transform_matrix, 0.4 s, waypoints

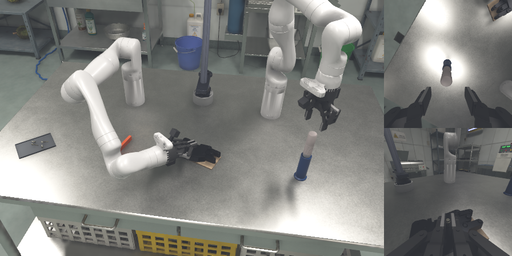R 420 4 79, -74 63 -25, 65 76 1, 8. L 445 432 273, 0 0 -100, -80 -60 0, 62. Camera 1390 157 978, -76 -12 -64, -15 99 0
right matrix: -0.191 0.647 -0.738 0.420 0.155 0.763 0.628 0.004 0.969 0.006 -0.245 0.079; gripper: 0.008
left matrix: 0.604 -0.797 -0.002 0.445 -0.797 -0.604 0.000 0.432 -0.001 0.001 -1.000 0.273; gripper: 0.062

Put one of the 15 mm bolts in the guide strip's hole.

right matrix: -0.199 0.646 -0.737 0.400 0.161 0.763 0.626 0.022 0.967 0.006 -0.256 0.079; gripper: 0.000
